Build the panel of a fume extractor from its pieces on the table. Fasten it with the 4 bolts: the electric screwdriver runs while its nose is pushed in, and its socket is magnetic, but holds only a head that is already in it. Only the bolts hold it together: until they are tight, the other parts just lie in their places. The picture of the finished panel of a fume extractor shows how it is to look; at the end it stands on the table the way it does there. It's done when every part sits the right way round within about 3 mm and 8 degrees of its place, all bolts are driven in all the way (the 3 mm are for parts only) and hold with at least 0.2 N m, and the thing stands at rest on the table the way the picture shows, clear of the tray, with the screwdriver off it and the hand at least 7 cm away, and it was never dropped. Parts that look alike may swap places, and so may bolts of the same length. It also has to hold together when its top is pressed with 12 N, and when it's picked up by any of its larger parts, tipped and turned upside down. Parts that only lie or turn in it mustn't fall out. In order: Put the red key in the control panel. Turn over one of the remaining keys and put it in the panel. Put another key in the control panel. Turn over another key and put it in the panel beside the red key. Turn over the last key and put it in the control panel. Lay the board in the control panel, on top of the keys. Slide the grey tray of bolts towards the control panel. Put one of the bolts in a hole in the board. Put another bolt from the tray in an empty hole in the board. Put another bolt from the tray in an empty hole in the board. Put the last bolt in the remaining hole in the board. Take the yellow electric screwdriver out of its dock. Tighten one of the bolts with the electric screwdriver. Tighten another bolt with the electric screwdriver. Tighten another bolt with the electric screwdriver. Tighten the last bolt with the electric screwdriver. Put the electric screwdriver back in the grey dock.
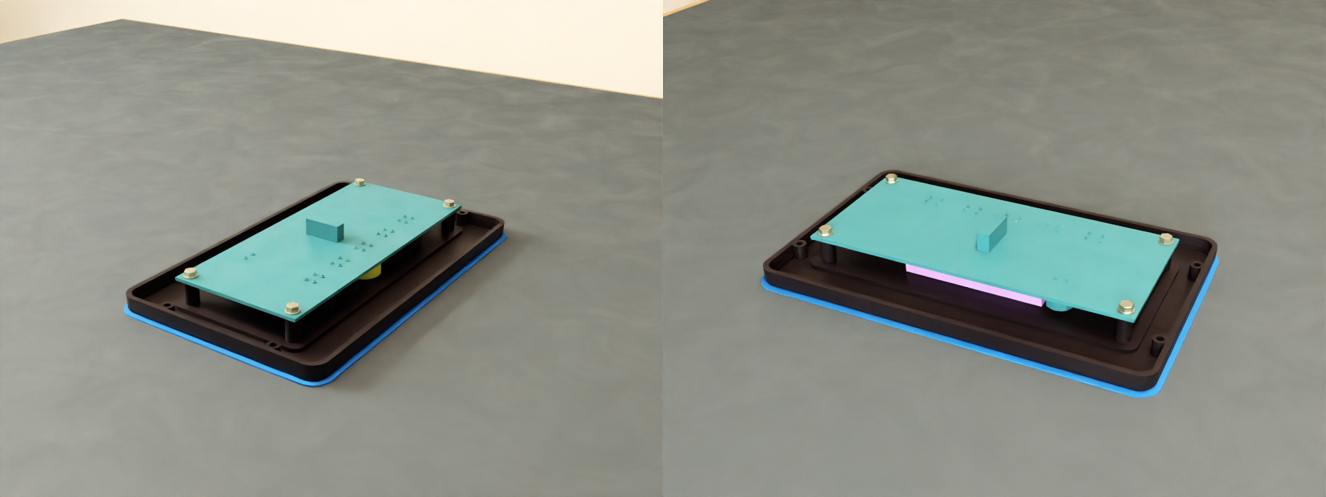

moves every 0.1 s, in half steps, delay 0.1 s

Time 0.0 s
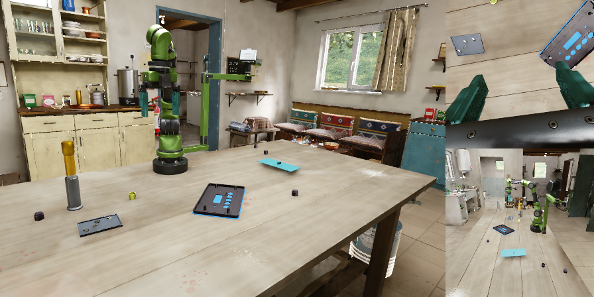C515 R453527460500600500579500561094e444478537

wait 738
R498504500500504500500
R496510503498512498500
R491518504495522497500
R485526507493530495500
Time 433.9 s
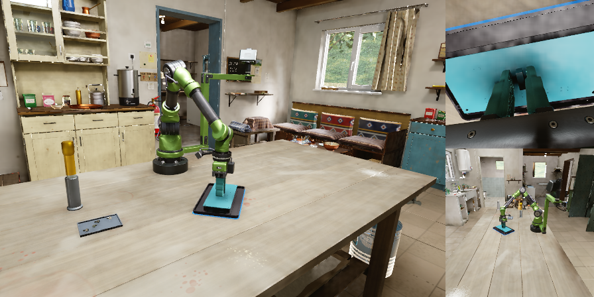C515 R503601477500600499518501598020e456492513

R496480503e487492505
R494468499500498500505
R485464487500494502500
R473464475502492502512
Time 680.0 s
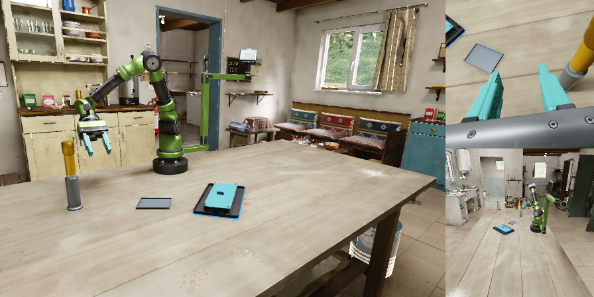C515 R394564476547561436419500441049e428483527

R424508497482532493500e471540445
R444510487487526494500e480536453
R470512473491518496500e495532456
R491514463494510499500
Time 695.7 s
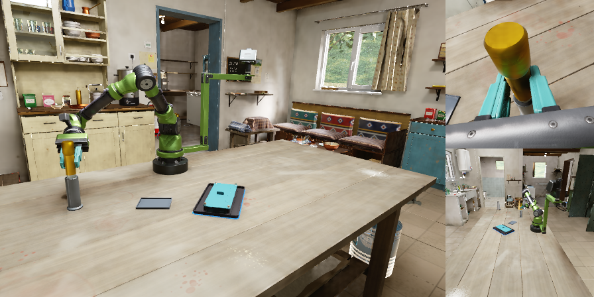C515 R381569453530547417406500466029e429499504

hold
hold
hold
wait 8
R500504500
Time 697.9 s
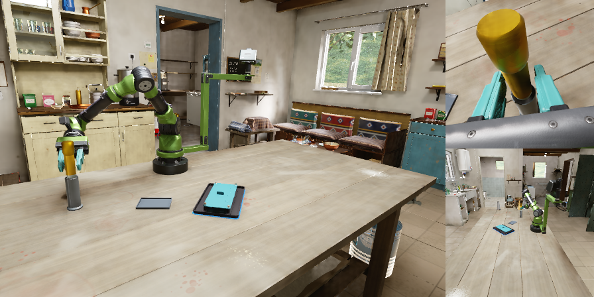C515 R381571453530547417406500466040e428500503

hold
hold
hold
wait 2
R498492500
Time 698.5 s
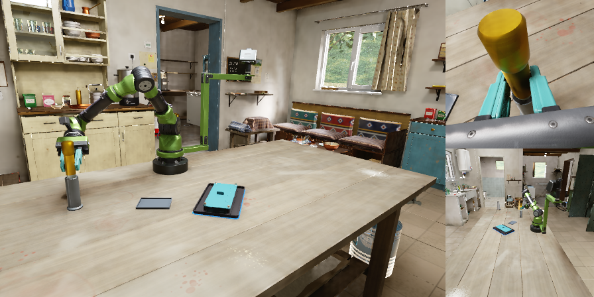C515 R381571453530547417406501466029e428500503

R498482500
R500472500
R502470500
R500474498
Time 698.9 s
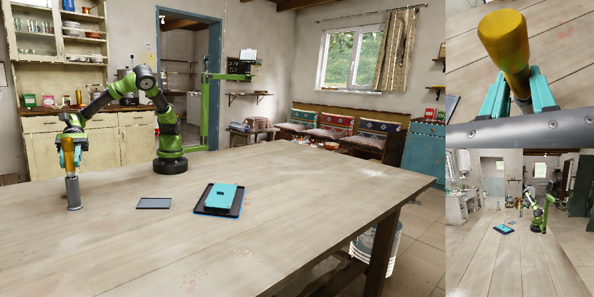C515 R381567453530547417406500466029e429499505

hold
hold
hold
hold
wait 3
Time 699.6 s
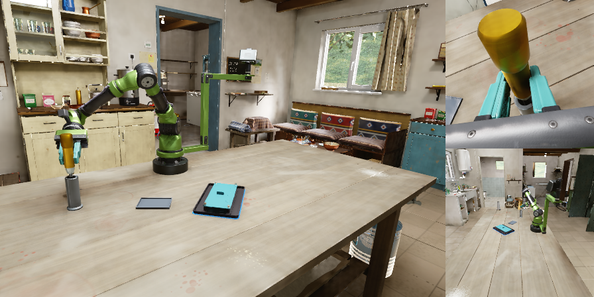C515 R381565453530547417406500466029e430497506

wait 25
R500492502
R500484502
R500470500
R500456498
R500438500
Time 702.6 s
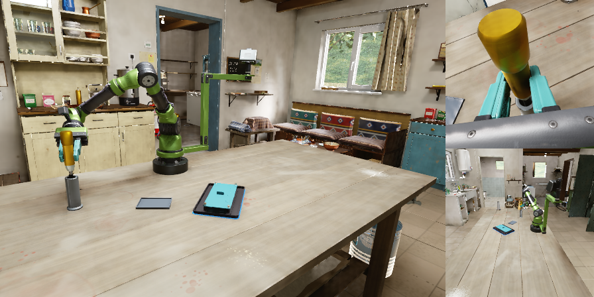C515 R381562453530547417406500466029e430496507

R502424502
R510422498498496500500e522474528
R517428495498492500500
R536446487500484500500
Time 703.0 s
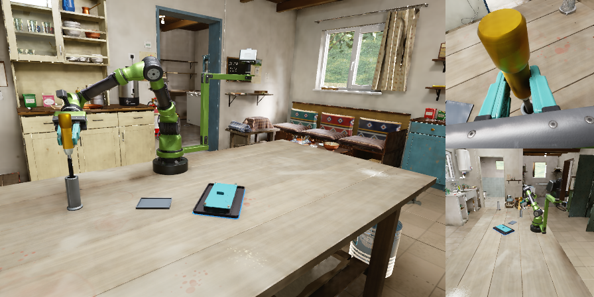C515 R382547453531547417406500465029e435490513

R555464481500474500500
R577482475500462498500
R590494472500454498500
R602498470500450500500
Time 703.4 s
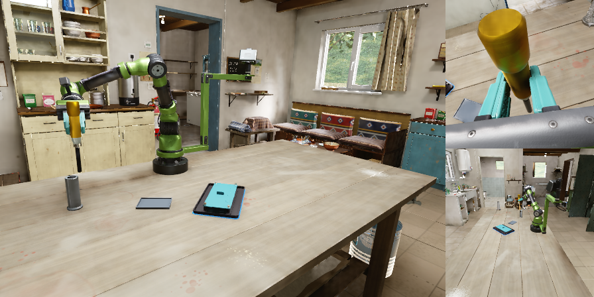C515 R393539449546547425414500448029e436487517

R606502471498448500500
R607506477498448500500
R607510485500448500500
R609512493500448500500
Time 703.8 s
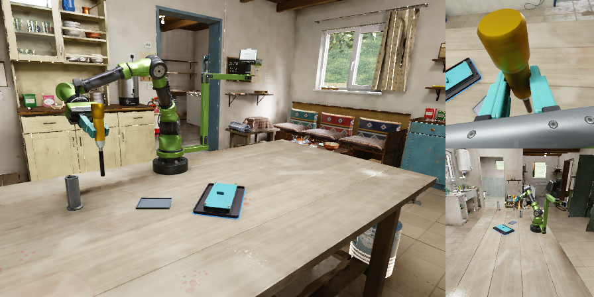C515 R416540443570548447440500420029e437489515

R609512497500448498500
R608510499500448498500
R606510501500448500500
R608508509500448500500
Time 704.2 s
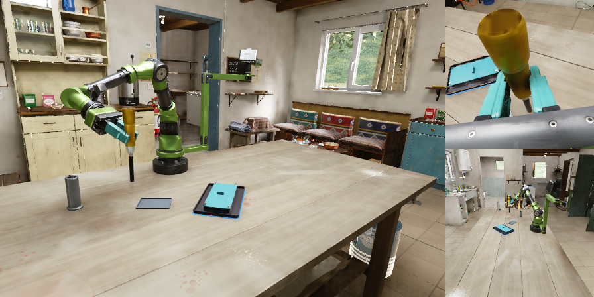C515 R439543442585547478475500403029e438492511

R612506519500448500500
R611506523500448500500
R609508527500448500500
R604508532500448498500
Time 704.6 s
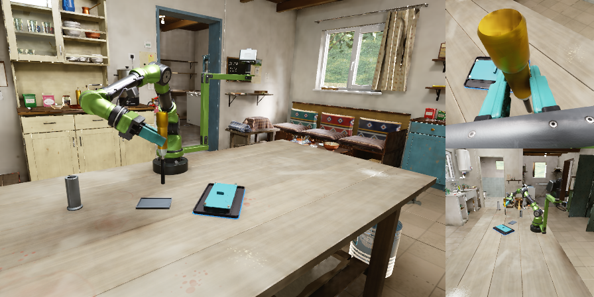C515 R463544445587548512514500401029e442495507

R599508537500450498500
R585516536500456500500
R569526531500464500500
R549534521502474500500e529526480
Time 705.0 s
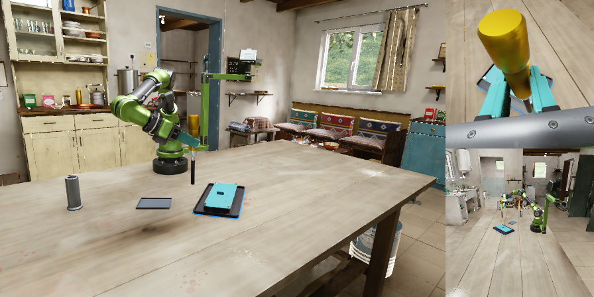C515 R484547453576548543549500413029e448499503

R531540514502482500500
R514542507
R503536504
R498528500
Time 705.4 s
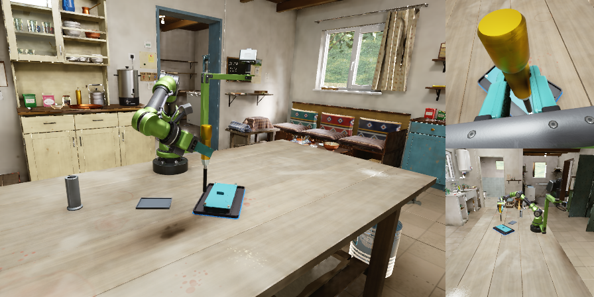C515 R492555456569548554561501421029e453504499

R500516500
R500508500
hold
hold
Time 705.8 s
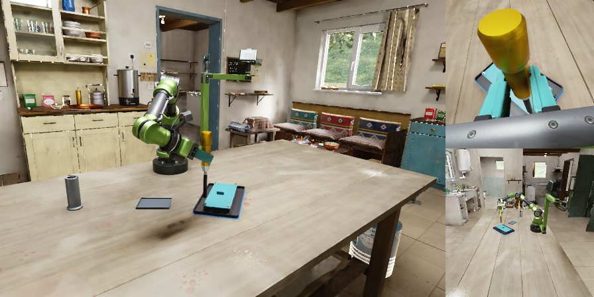C515 R492560457570548553561501421029e453505499

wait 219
R500500500
R500504500
R500510502
R502516502
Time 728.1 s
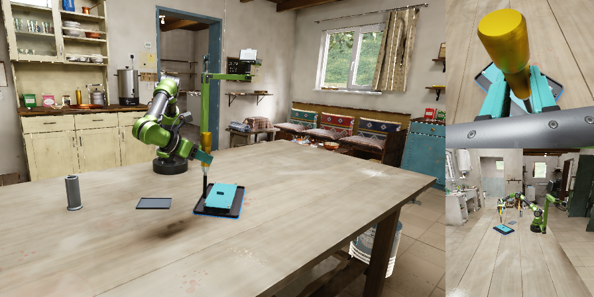C515 R492561457570548553561501420029e453506498

R502518502
R502512500
R500508500
hold
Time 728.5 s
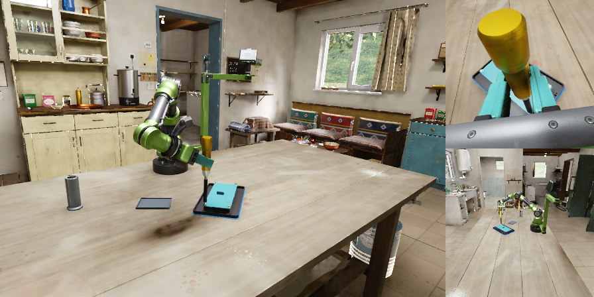C515 R492564457570548553561501420029e454507498

R498502500
R498502500
R498504500
hold
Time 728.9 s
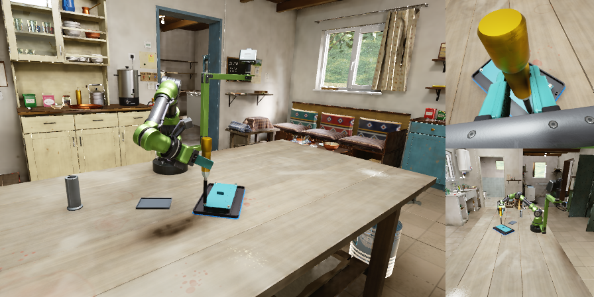C515 R492565457570548553561501420029e454507498

hold
R500504500
hold
hold
hold
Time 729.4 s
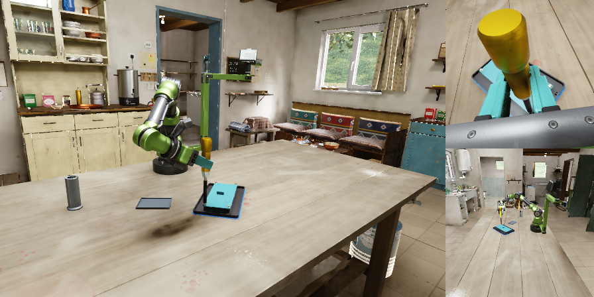C515 R492565457570548553561501420029e454507497

hold
hold
hold
hold
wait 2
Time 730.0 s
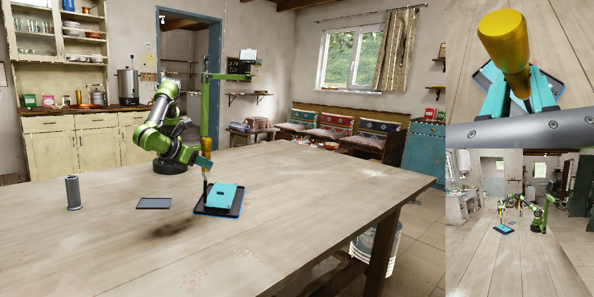C515 R492565457570548553561501420029e454507497

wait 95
R500502500
R500500500
R500500500
R500498500
R500498498
R500500498
hold
R498502500
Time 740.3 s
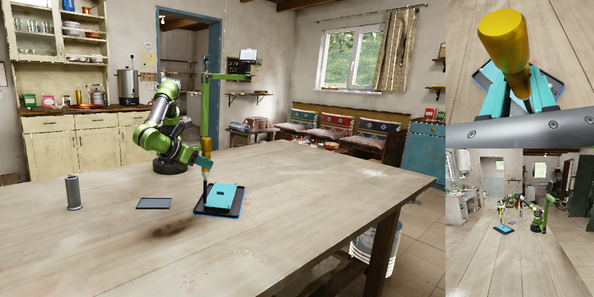C515 R492565457570548554561501420029e454507497

R498504500
hold
hold
hold
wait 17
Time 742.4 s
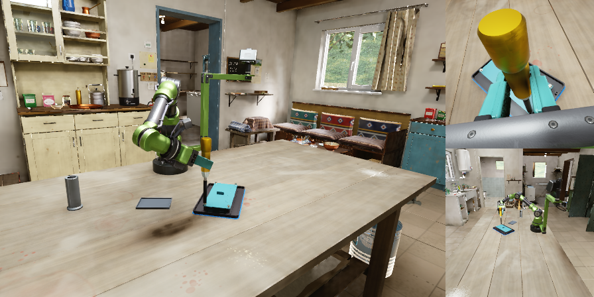C515 R492565457570547554561500420029e454507497

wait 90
R500502500
R500500500
R500498502
hold
R500500500
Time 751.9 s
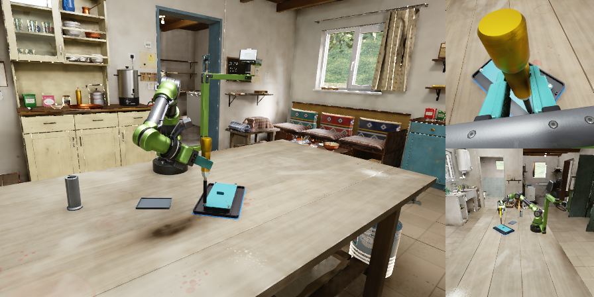C515 R492565457570548553561501420029e454507497

R500502500
hold
R502504500
hold
R500506502
hold
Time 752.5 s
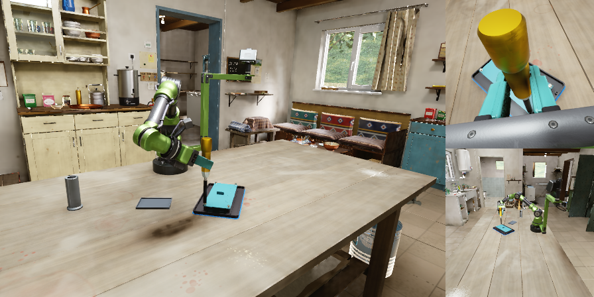C515 R492565457570548553561501420029e454507497

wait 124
R500504500
hold
R500506500
R500508500
hold
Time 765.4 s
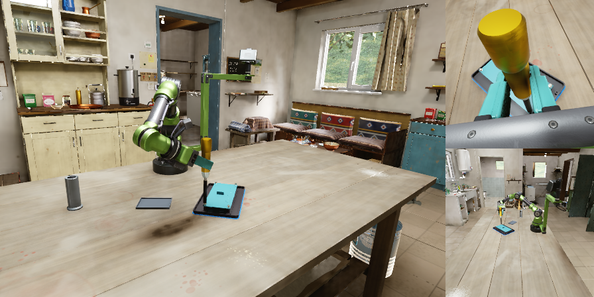C515 R492565457570548553561501420029e454507497

R500508500
hold
hold
R500506500
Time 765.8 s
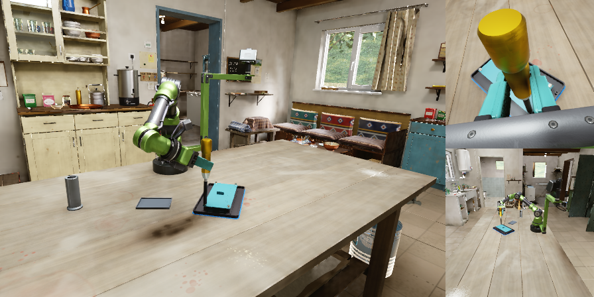C515 R492566457570547553561500420029e454508497

hold
hold
R498506500
hold
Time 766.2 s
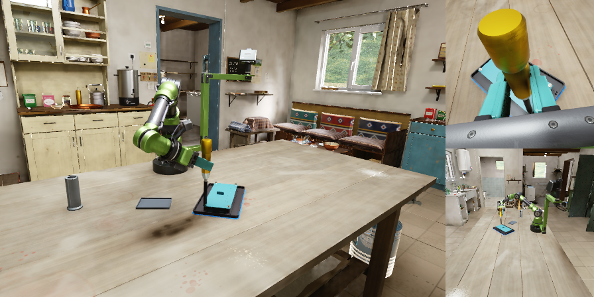C515 R492566457570547554561501420029e454508497

hold
hold
hold
R500506500
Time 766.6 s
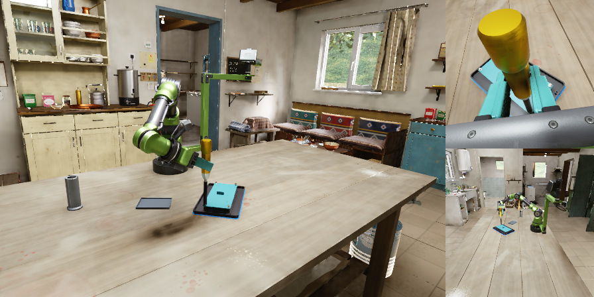C515 R492566457570547554561500420029e454508497

hold
R500506500
R500508500
hold
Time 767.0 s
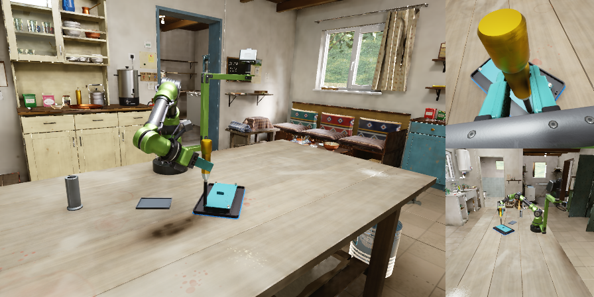C515 R492566457570547554561501420029e454508497

R500506502
R500506502
R500508500
hold
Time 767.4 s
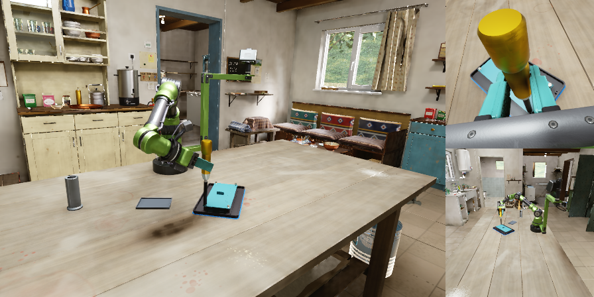C515 R492567457570548553561500420029e454508497

hold
R500508500
hold
hold
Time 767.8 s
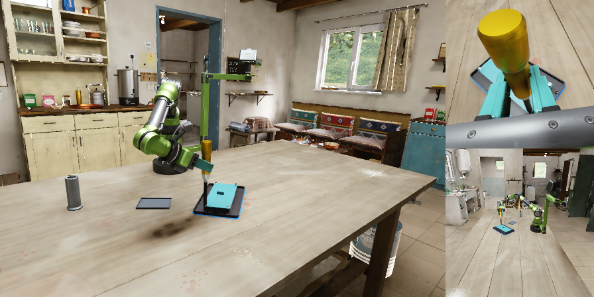C515 R492567457570547554561501420029e454508497

hold
R500508500
R498508500
hold
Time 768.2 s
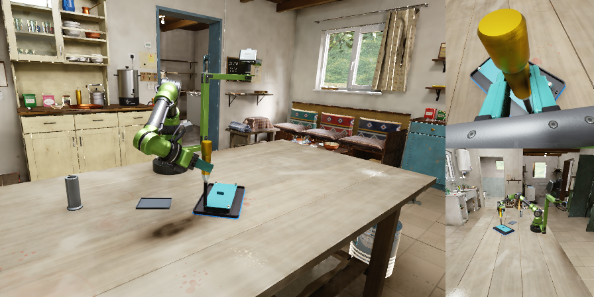C515 R492567457570547554561501420029e454508496

R500508500
hold
hold
R500508502
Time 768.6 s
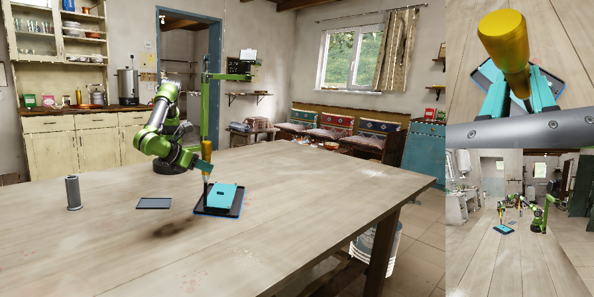C515 R492567456570547554561501420029e454509496

hold
R500510500
hold
hold
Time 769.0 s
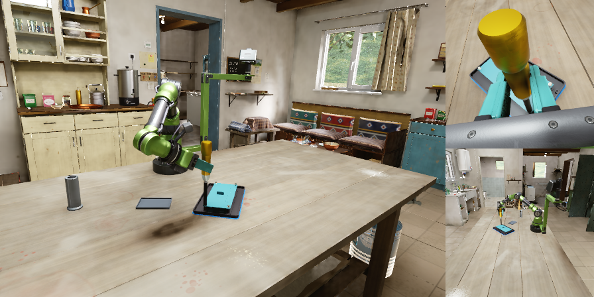C515 R492568457570547554561501420029e454508496

hold
hold
hold
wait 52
R500508502
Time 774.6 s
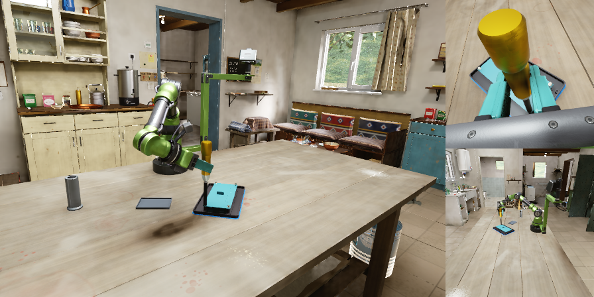C515 R492568457570547554560501420029e454509496

R500506502
R500494502
R500480502
R503470504
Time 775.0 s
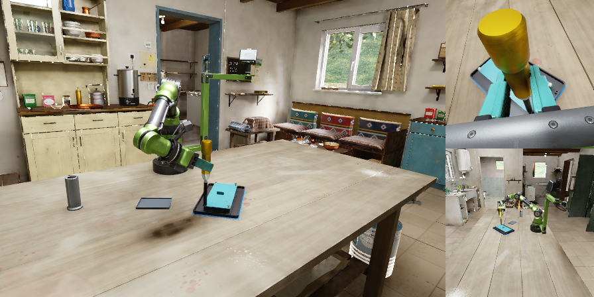C515 R492566457570548554561500421029e454508497

R508458509
R517464525
R529476543
R541488563
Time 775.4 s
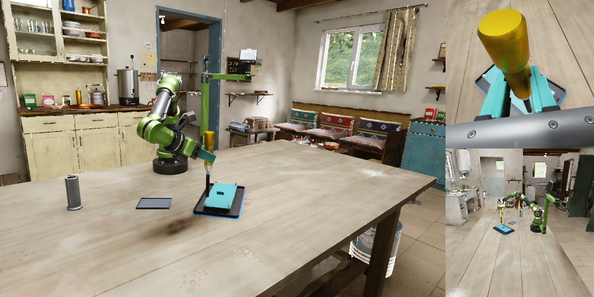C515 R494560461570548553560501420029e455503501

R549494580
R554498587
R556502589
R556502587
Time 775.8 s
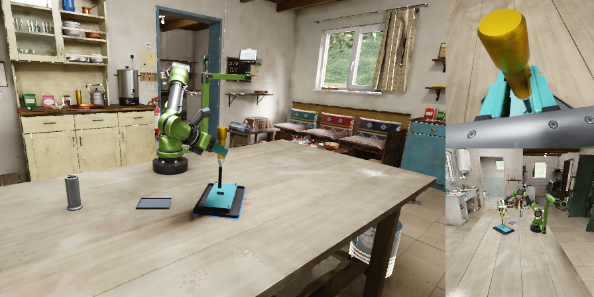C515 R505559478570548553560500420029e460493512

R554498587
R549498580e515474554
R542500569
R532502549
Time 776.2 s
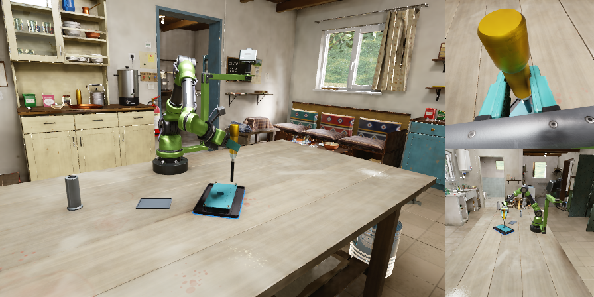C515 R517559496570548553560500420029e464486525

R518502531
R507500517
hold
R500498500
